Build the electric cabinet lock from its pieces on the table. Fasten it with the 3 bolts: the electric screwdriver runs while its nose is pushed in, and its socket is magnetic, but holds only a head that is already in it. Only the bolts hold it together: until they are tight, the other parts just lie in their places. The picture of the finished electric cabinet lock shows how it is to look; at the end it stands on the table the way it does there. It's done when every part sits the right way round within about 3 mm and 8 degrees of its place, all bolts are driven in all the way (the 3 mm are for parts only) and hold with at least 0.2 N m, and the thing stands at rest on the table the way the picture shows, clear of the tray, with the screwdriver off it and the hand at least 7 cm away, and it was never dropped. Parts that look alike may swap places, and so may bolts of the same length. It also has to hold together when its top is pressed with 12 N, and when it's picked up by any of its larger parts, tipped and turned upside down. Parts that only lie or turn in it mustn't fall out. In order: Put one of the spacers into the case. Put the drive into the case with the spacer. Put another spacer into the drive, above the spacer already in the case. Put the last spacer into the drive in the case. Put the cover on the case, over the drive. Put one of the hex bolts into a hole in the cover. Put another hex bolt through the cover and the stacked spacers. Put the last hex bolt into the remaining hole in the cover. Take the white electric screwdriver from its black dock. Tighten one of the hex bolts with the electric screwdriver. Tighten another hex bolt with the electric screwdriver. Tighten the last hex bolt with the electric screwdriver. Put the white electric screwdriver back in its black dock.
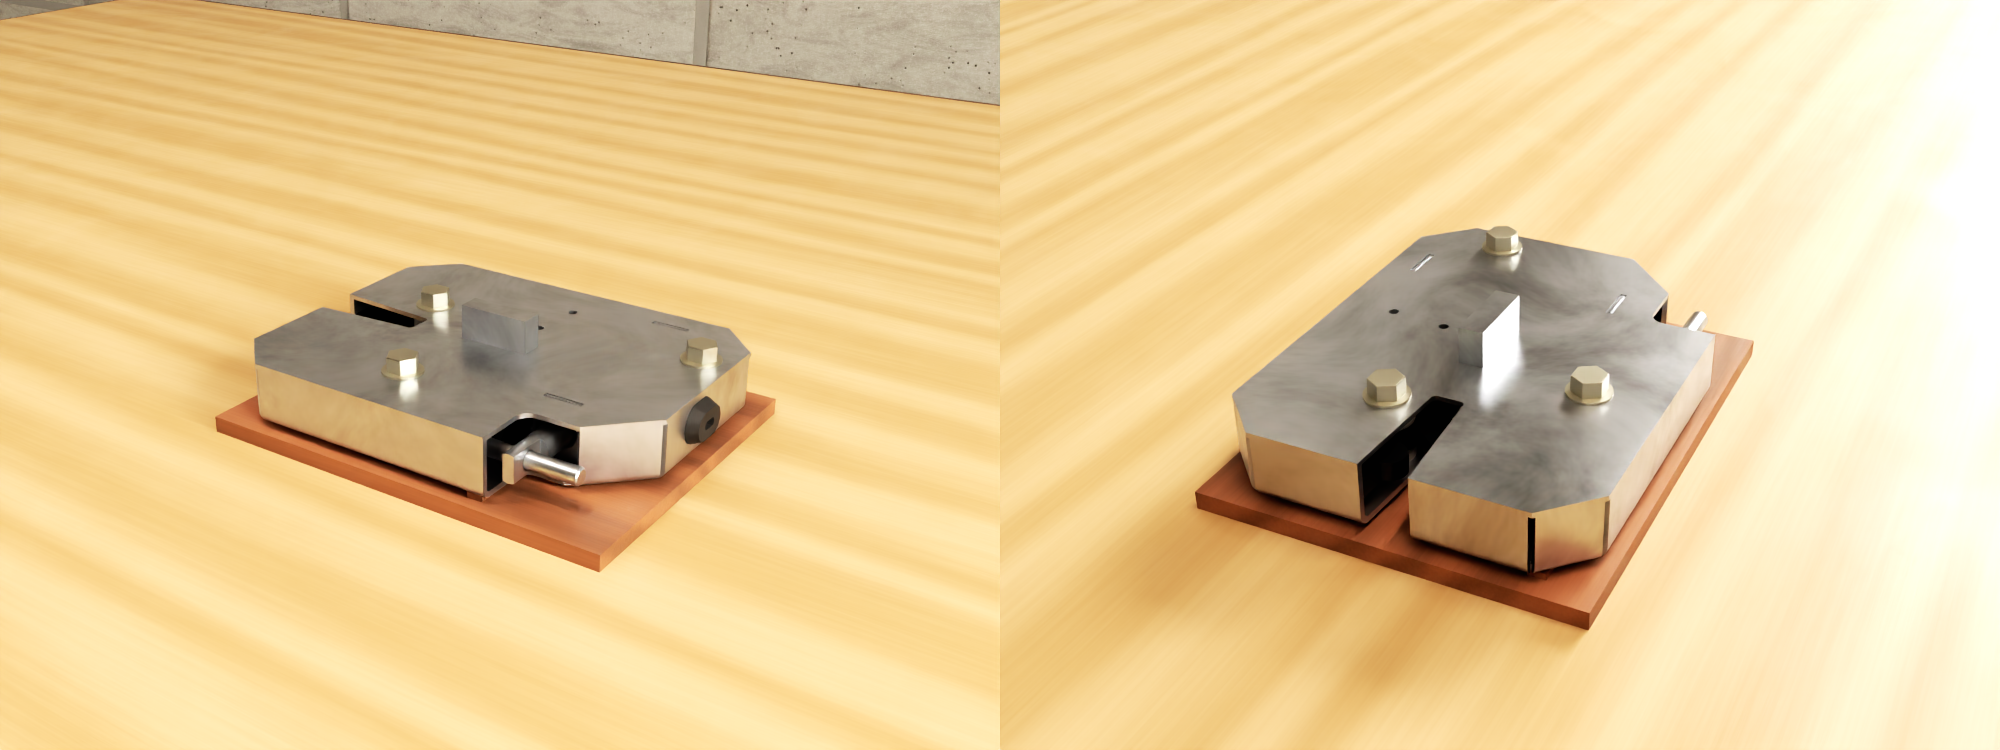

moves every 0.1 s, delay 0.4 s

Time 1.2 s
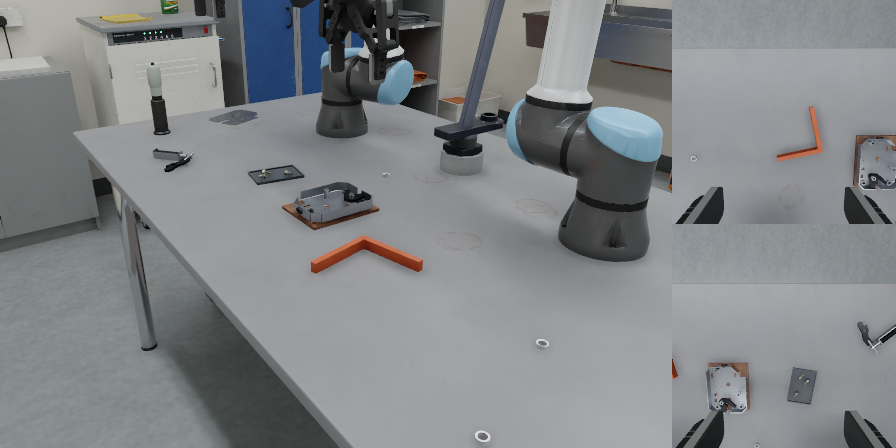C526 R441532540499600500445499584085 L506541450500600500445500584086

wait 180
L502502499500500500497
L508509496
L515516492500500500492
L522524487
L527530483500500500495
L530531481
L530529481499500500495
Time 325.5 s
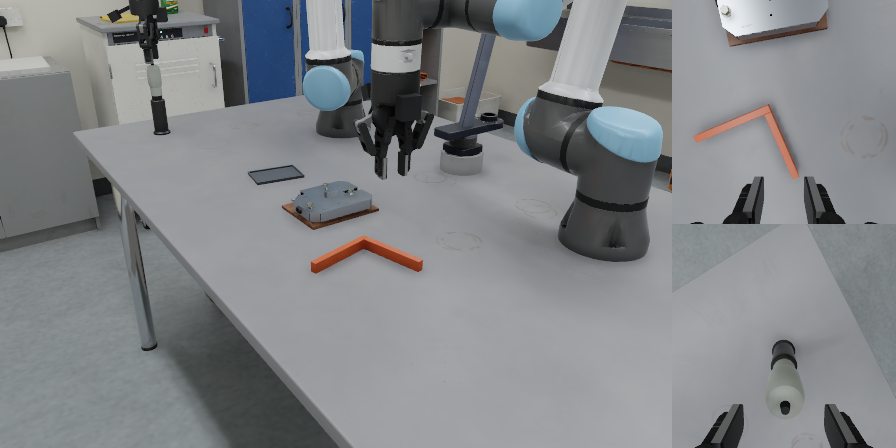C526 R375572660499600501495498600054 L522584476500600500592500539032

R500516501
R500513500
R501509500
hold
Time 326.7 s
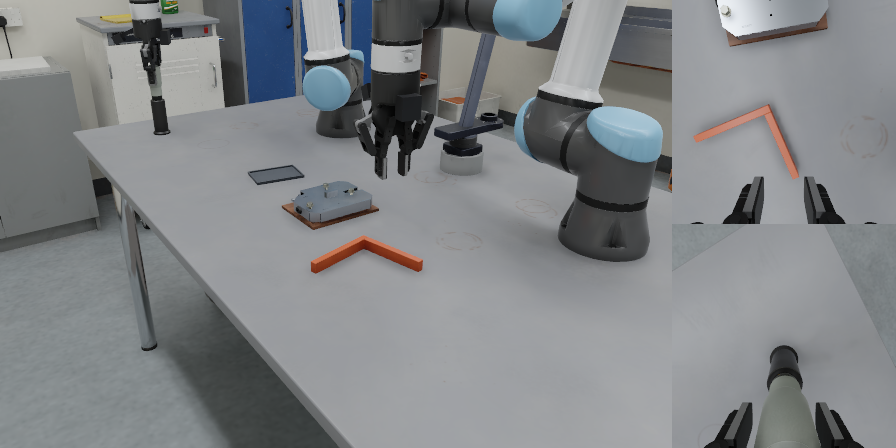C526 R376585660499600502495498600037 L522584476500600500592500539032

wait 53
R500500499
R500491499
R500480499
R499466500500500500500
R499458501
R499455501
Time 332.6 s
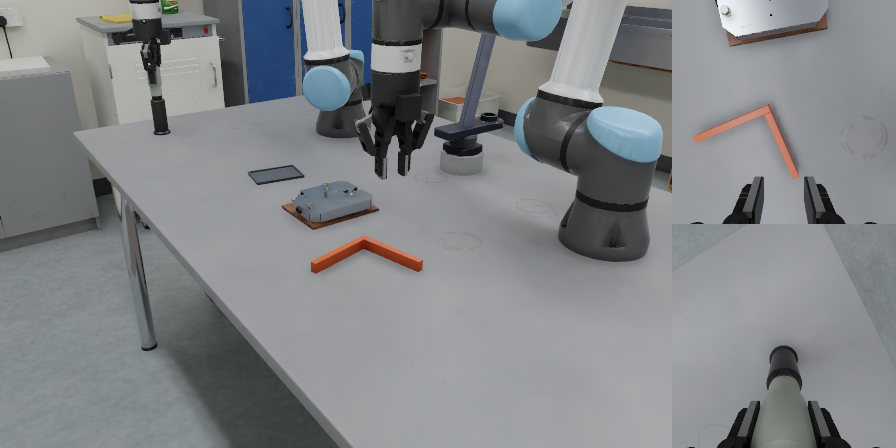C526 R376585660499600501495499600037 L522584476500600500592500539032

R500456500
R505461493
R511466485
R519480475
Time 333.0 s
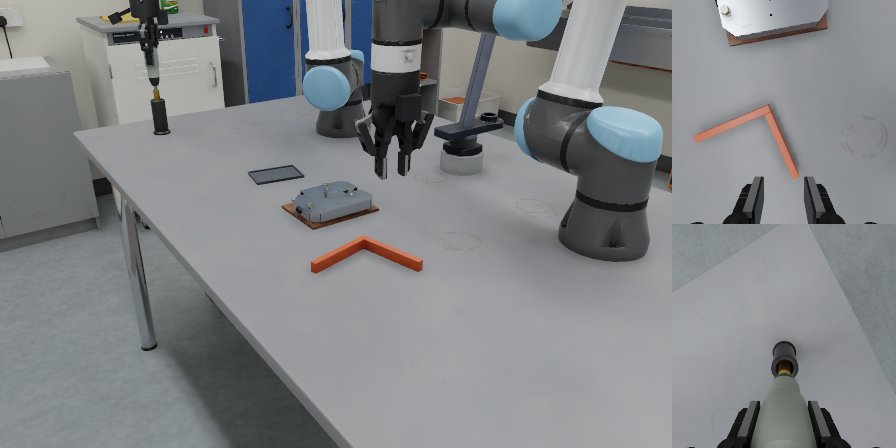C526 R375570660499600501495499600037 L522584476500600500592500539032

R526495465
R528503460
R528503460
R528502461
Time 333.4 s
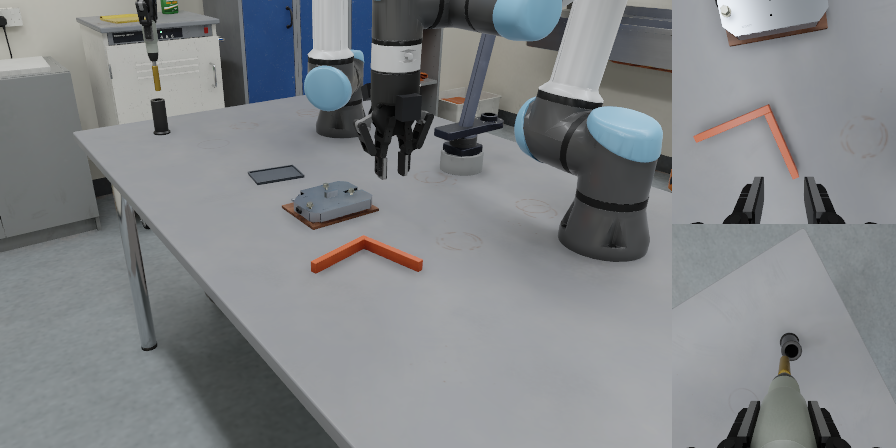C526 R379554655499600501495499600037 L522584476500600500592500539032

R528502460
R529502460
R529503461
R530503460
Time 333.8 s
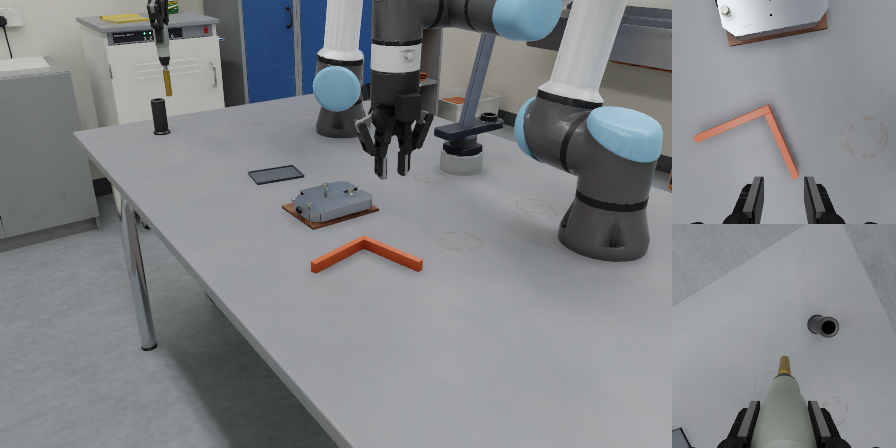C526 R391556638499600502495498600037 L522584476500600500592500539032

R530504462500500499500
R529503462
R528502461
R528501459
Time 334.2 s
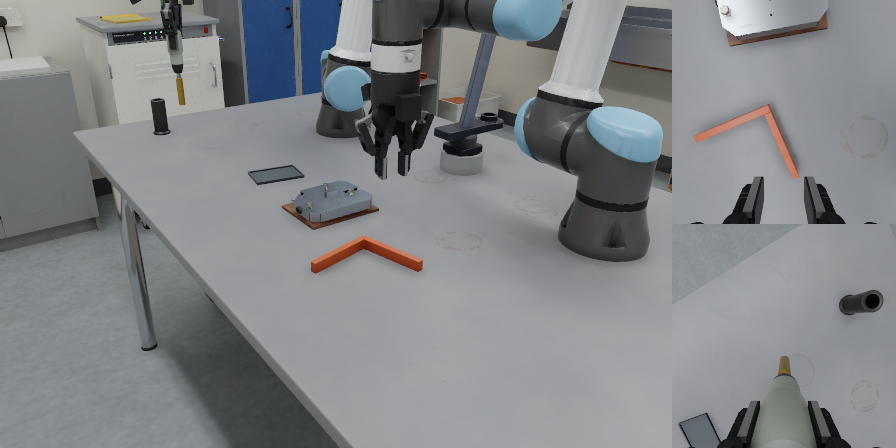C526 R404557620499600502495498600037 L522584476500600500592500539032

R528501458
R528502458
R528502460
R528502461
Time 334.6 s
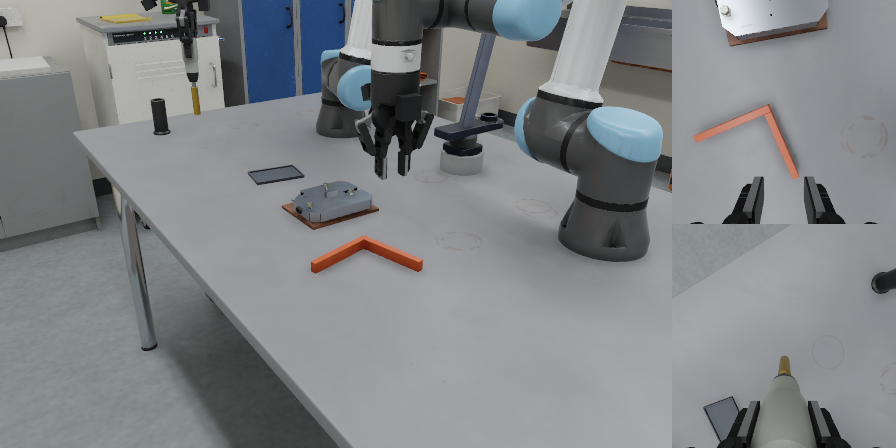C526 R417559603499600502495498600037 L522584476500600500592500539032

R529502462
R529502462
R528502461
R527502460
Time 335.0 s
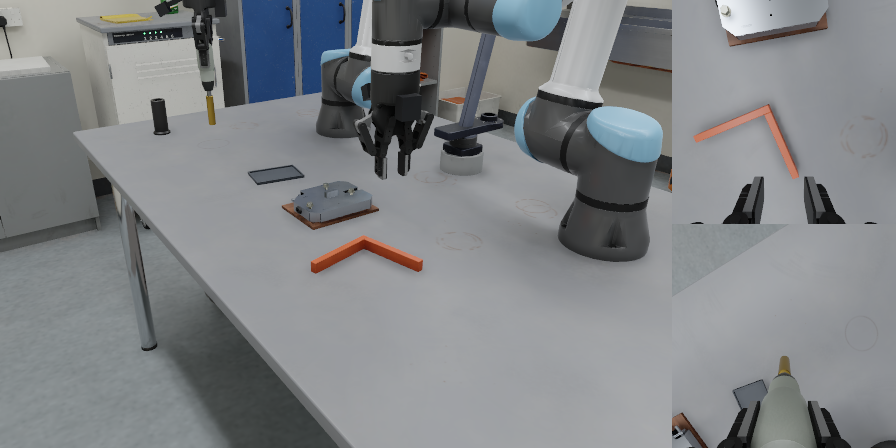C526 R429560585499600502495498600037 L522584476500600500592500539032

R528502460
R529503459
R529504459
R529504460
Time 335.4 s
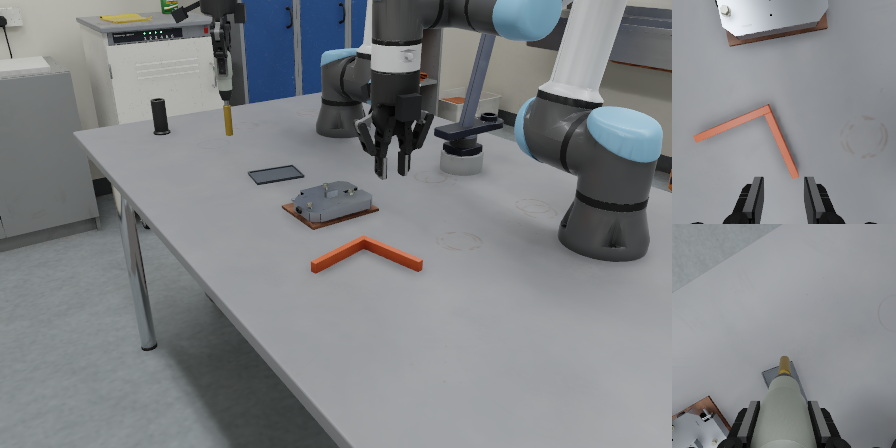C526 R442561568499600502495498600037 L522584476500600500592500539032

R530504460
R529503460
R528503460
R528503461
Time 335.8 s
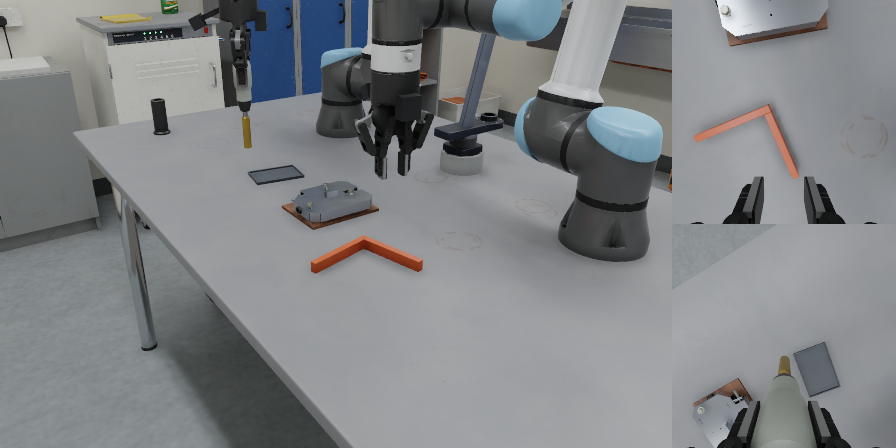C526 R455563550499600502495498600037 L522584476500600500592500539032

R529504461
R529503461
R528503460
R522508466
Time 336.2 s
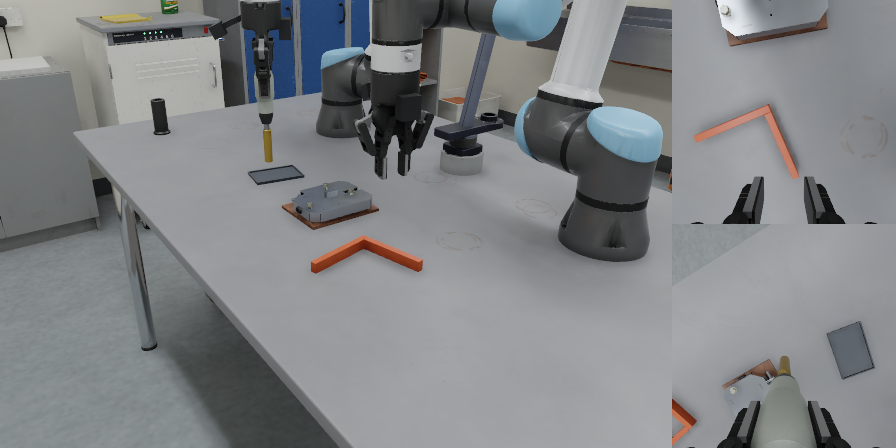C526 R468564532499600502495498600037 L522584476500600500592500539032

R515514476
R507516487
R501515496
R499510499
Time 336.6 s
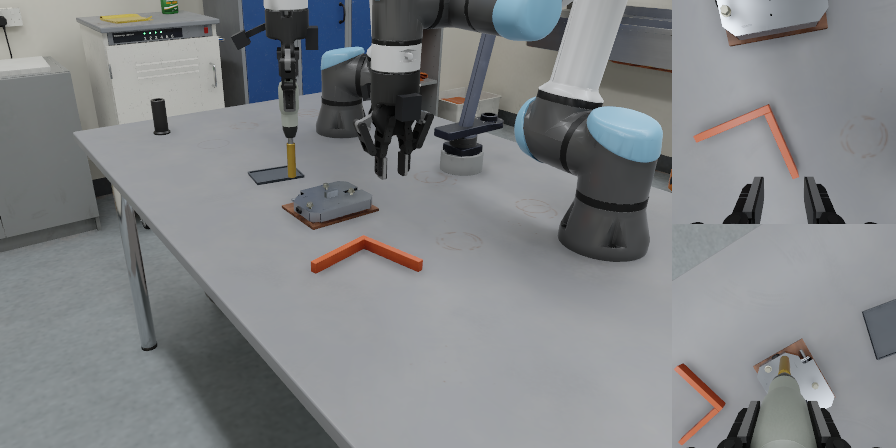C526 R480566515499600502495498600037 L522584476500600500592500539032

hold
hold
hold
hold
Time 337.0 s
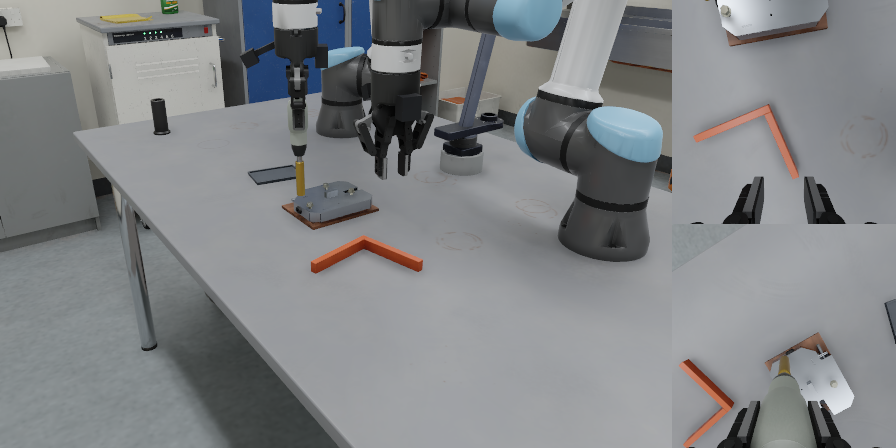C526 R483573510499600501495499600037 L522584476500600500592500539032

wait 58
R505502500
R511505500
R510506500499500500500
R506505500
R503505500
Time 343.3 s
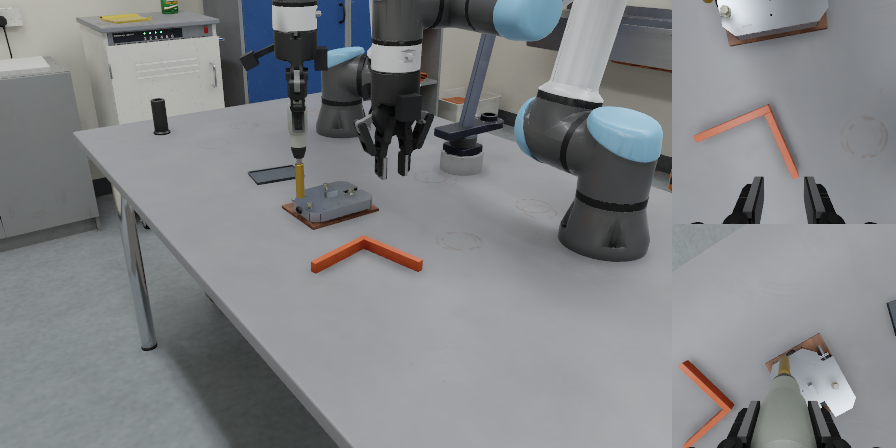C526 R483574510499600501495499600037 L522584476500600500592500539032

R501505500
hold
hold
hold
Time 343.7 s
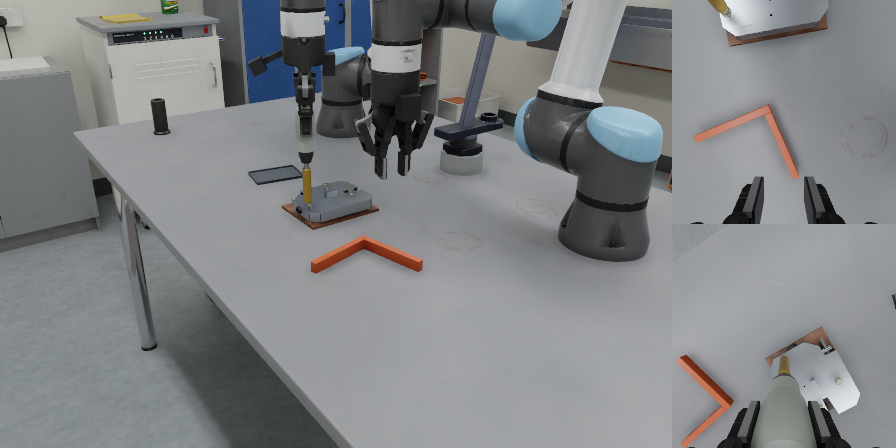C526 R486576510499600500495500600037 L522584476500600500592500539032

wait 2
R500503501
R500504501
R500505500
hold
R501504500
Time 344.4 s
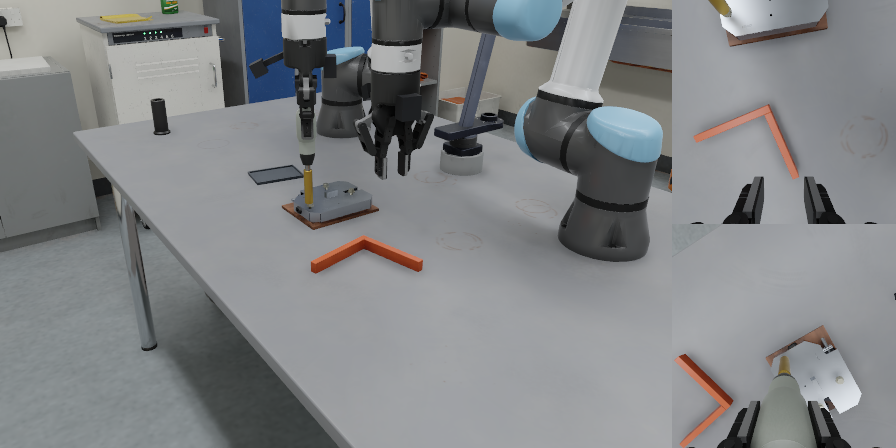C526 R487577510499600500495500600037 L522584476500600500592500539032

R501505500
hold
hold
hold
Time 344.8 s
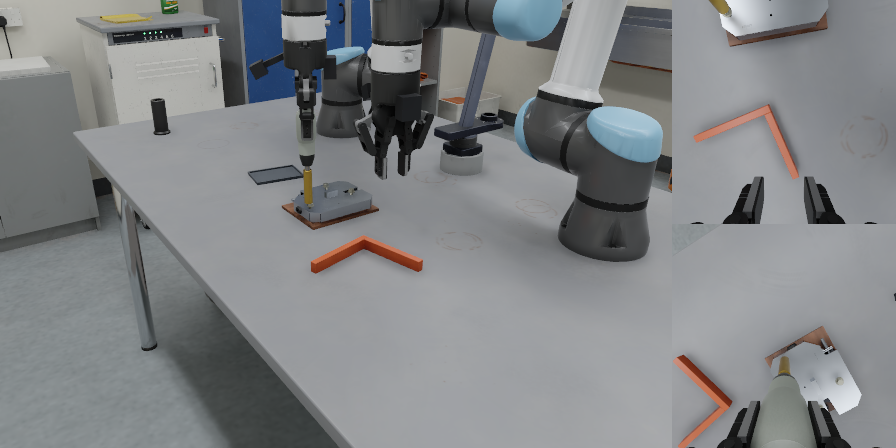C526 R487577510499600501495499600037 L522584476500600500592500539032

hold
R499505500
R499503500
hold
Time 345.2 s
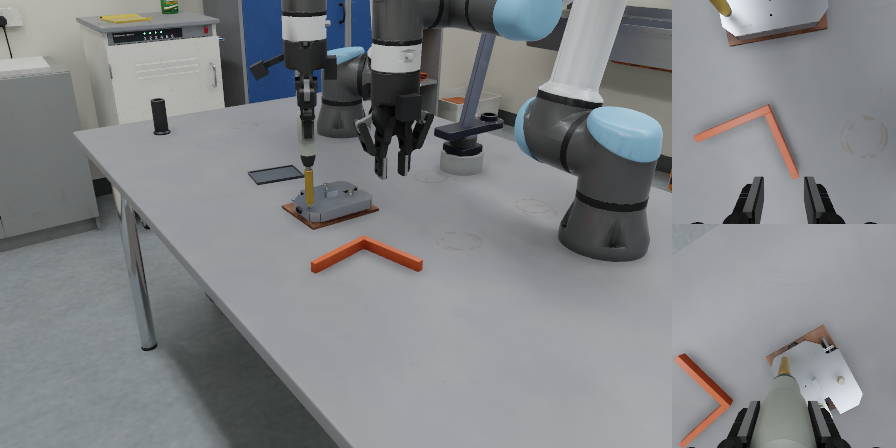C526 R487577510499600500495500600037 L522584476500600500592500539032

R500504501
hold
R499504500
R499504500
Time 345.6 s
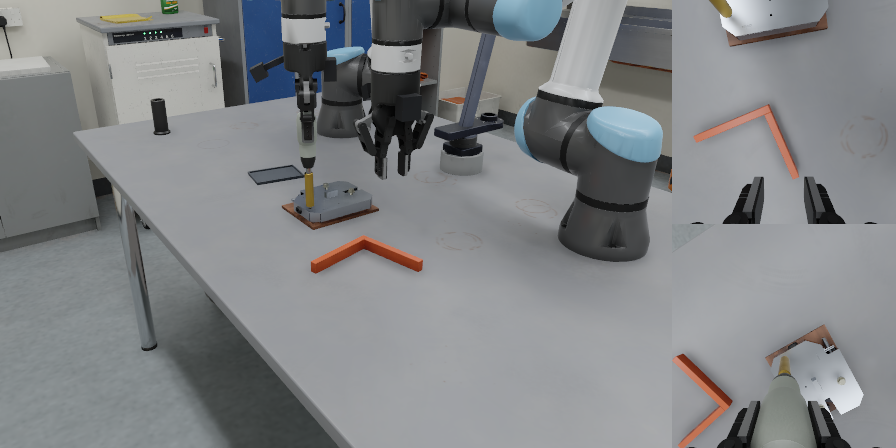C526 R487578510500600500495500600037 L522584476500600500592500539032

hold
R500504501
hold
R499504500
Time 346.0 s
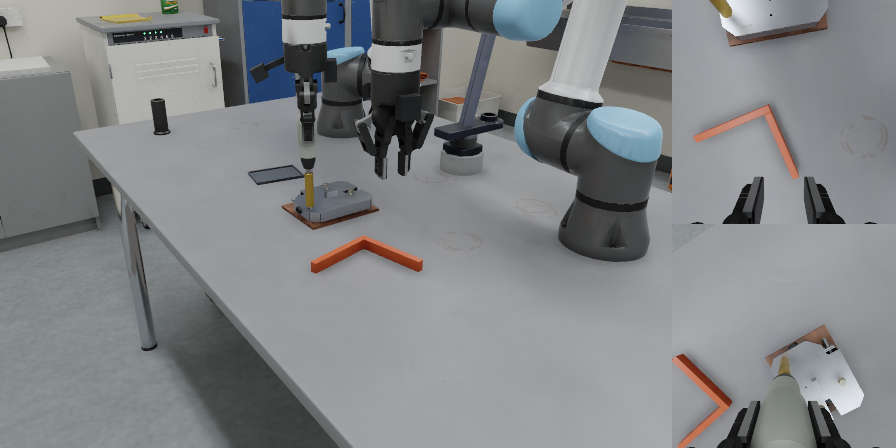C526 R487579510500600500495500600037 L522584476500600500592500539032

R499504500
hold
R500504500
hold
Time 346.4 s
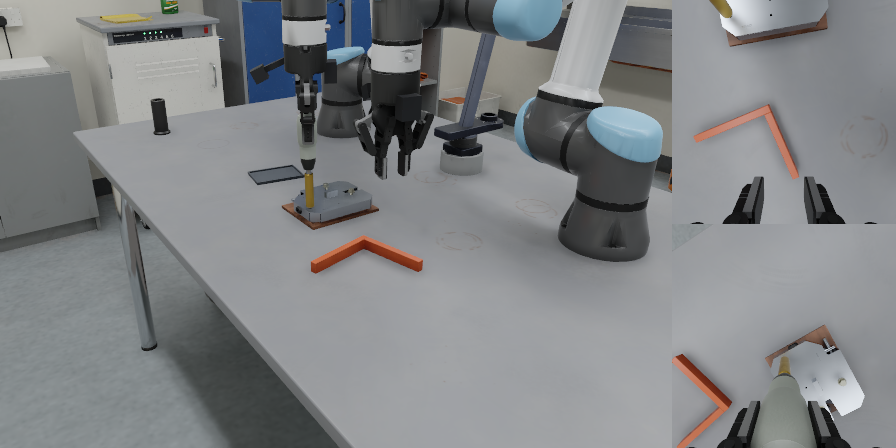C526 R487579510500600500495500600037 L522584476500600500592500539032

R499504501
R499504501
hold
R500504500
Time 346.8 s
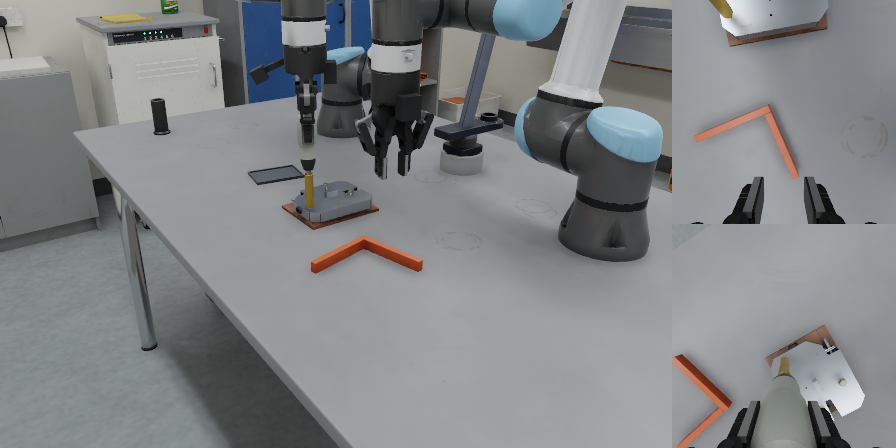C526 R487579510500600500495500600037 L522584476500600500592500539032

R500505500
hold
hold
hold
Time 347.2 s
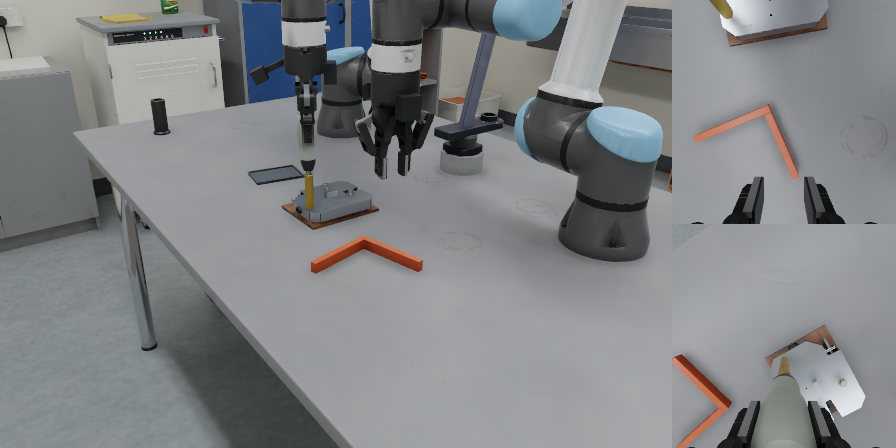C526 R487580510500600500495500600037 L522584476500600500592500539032

R499504500
hold
R499504500
hold
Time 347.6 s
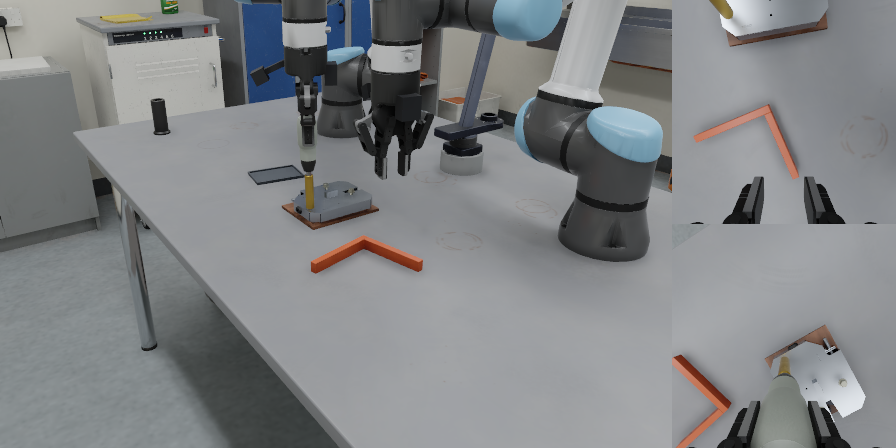C526 R487580510500600500495500600037 L522584476500600500592500539032

hold
R500505501
hold
hold
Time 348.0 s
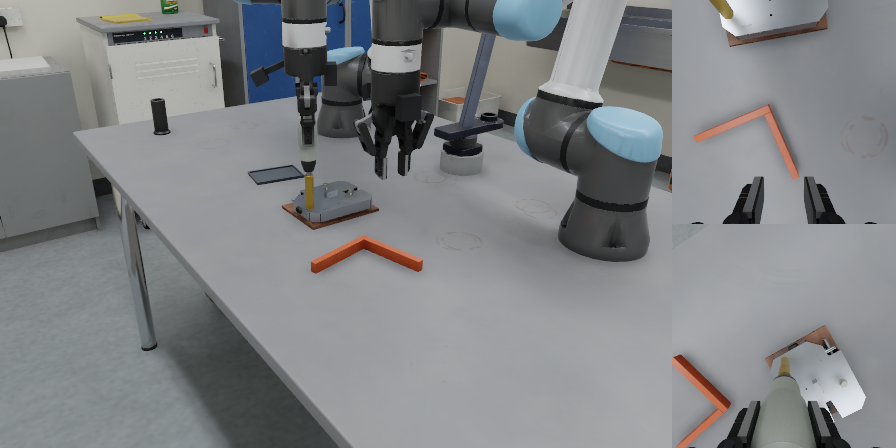C526 R487580510500600500495500600037 L522584476500600500592500539032

R499505500
hold
hold
hold
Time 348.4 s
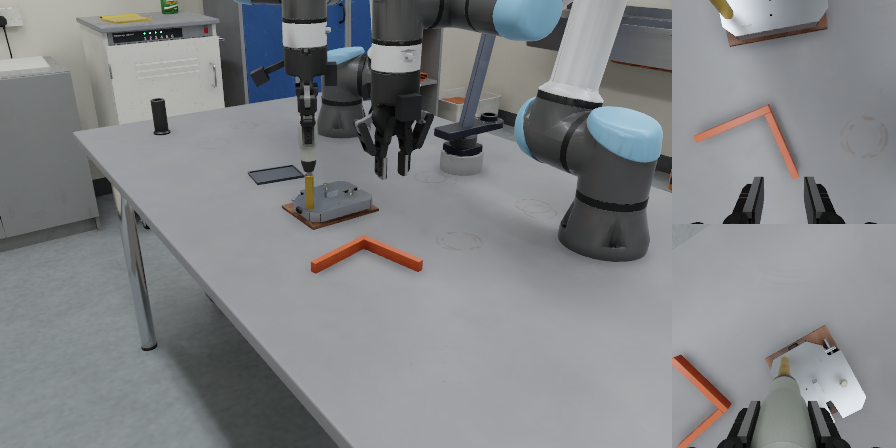C526 R487580510499600500495500600037 L522584476500600500592500539032

R500502500
R500497500
R499494501
R499494501
R499493500
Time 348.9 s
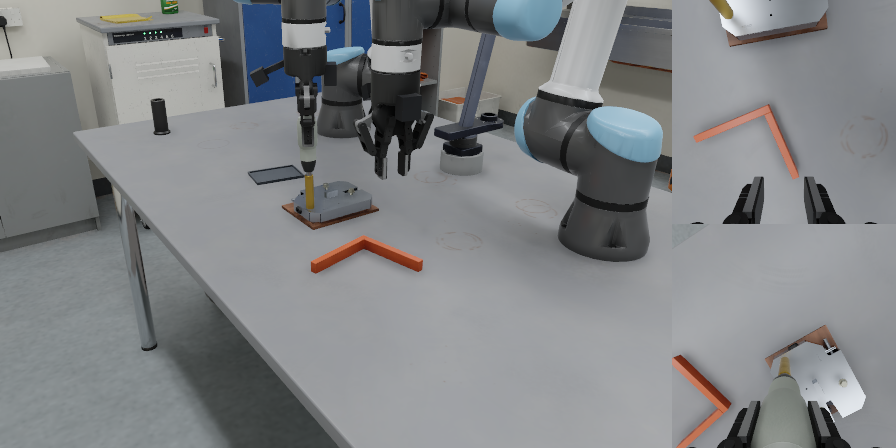C526 R487580510500600500495500600037 L522584476500600500592500539032

hold
R500498500
hold
hold
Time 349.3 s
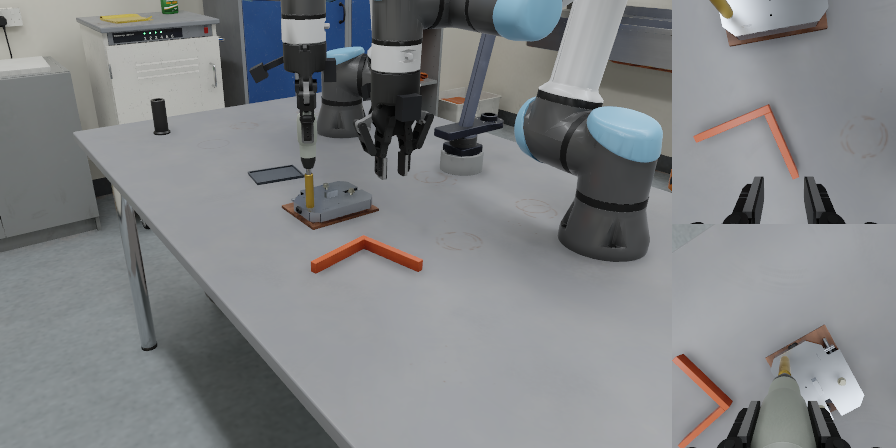C526 R487578510500600500495500600037 L522584476500600500592500539032

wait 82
R500495501
R501488503
R502485511
R503490523
R504496532
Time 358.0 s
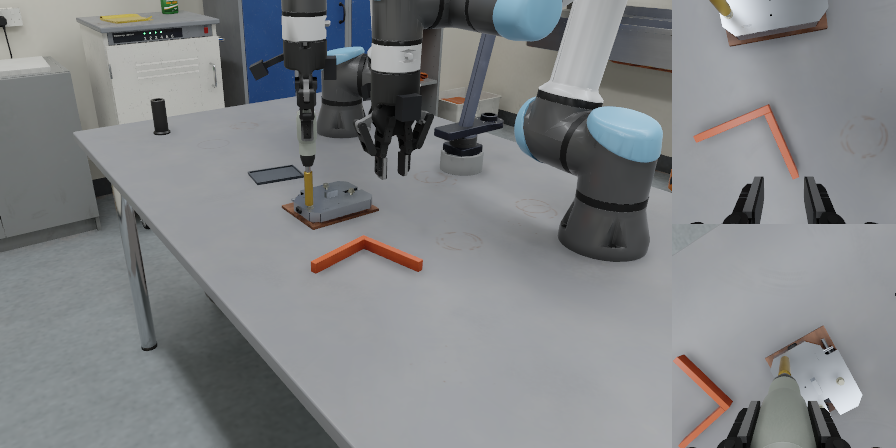C526 R487578510499600500495500600037 L522584476500600500592500539032

R505499536
R505500534
R504500527
R503500521
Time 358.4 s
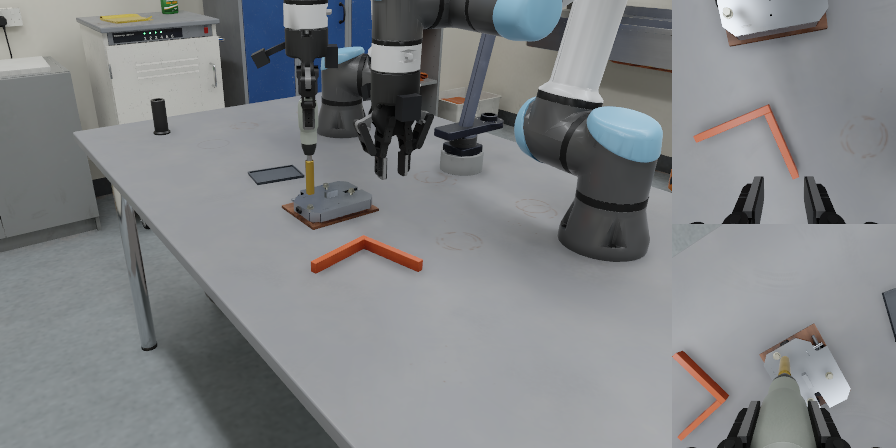C526 R488573515499600500495500600037 L522584476500600500592500539032

R502499514
R501499508
hold
hold
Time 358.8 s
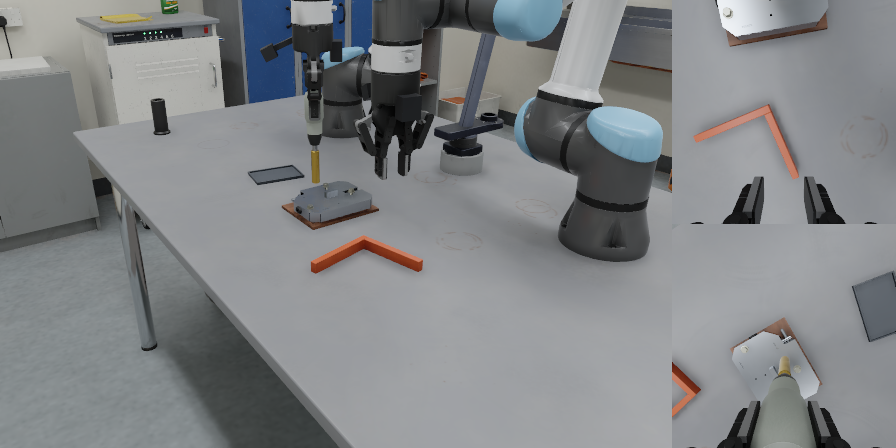C526 R490573529499600499495500600037 L522584476500600500592500539032

R500499500
hold
hold
hold
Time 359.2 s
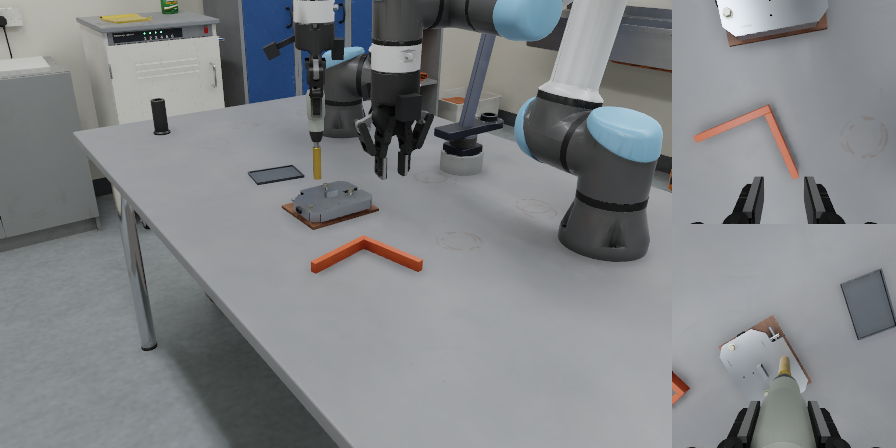C526 R490573534499600500495500600037 L522584476500600500592500539032

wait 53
R502500500
R507503501
R511505502
R509506501
R504505500
R501505500
R501504500
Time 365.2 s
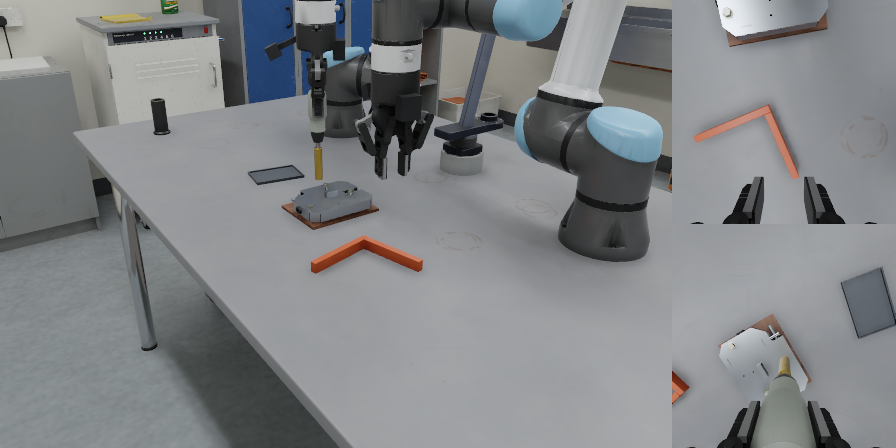C526 R492574534499600500495500600037 L522584476500600500592500539032

R500503500
hold
hold
hold
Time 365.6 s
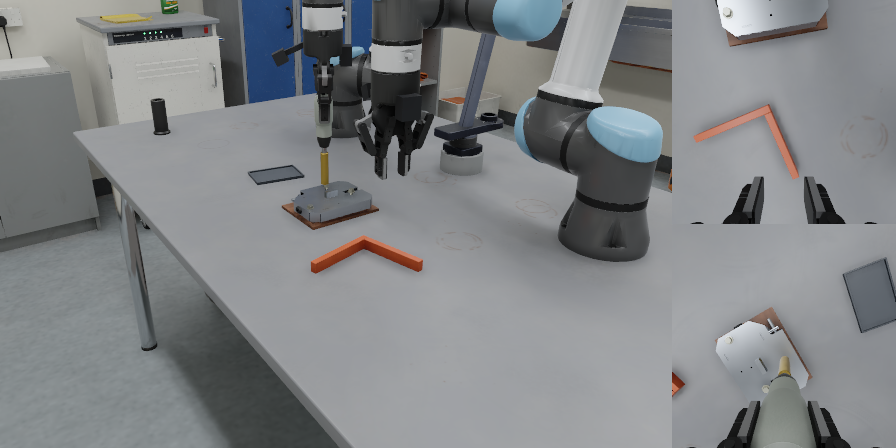C526 R494577534499600500495500600037 L522584476500600500592500539032

hold
R500504500
hold
R500504501
R500504501
R501504500
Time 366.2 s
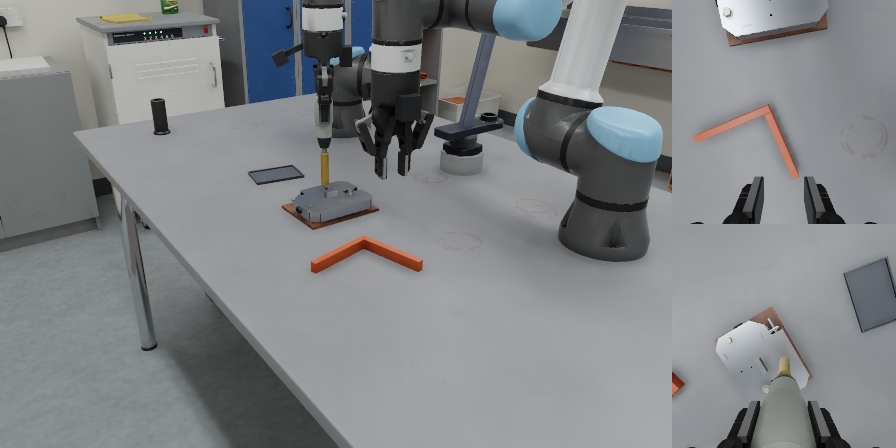C526 R494577534499600500495500600037 L522584476500600500592500539032

R500504499
R500505500499500501500
hold
hold
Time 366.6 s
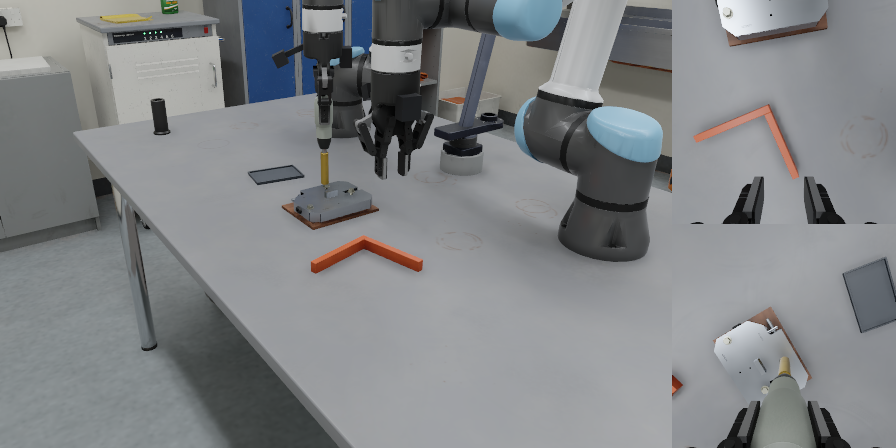C526 R494577534499600501495499600037 L522584476500600500592500539032

R499502500
R499504500
hold
R500504500
